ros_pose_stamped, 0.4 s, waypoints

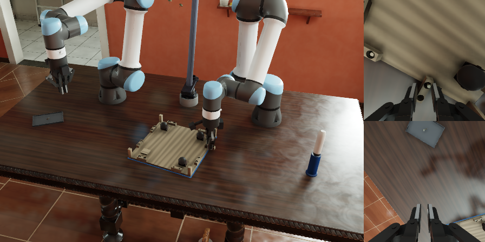R 465 -449 276, 0 0 -100, -87 50 0, 11. L 380 188 40, 0 0 -100, -93 -36 0, 25. Camera 1724 401 1075, -80 -20 -56, -25 97 1
right_pose: {position: {x: 0.4651, y: -0.4491, z: 0.2763}, orientation: {x: -0.501, y: 0.865, z: -0.002, w: 0.001}}
right_gripper: {position: 0.0112}
left_pose: {position: {x: 0.3798, y: 0.1879, z: 0.0396}, orientation: {x: 0.824, y: -0.566, z: -0.002, w: 0.000}}
left_gripper: {position: 0.0248}

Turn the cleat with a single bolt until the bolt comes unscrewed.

right_pose: {position: {x: 0.4651, y: -0.4489, z: 0.2764}, orientation: {x: -0.501, y: 0.865, z: -0.002, w: 0.001}}
left_pose: {position: {x: 0.3771, y: 0.1891, z: 0.0405}, orientation: {x: 0.866, y: -0.500, z: -0.004, w: 0.000}}
left_gripper: {position: 0.0182}
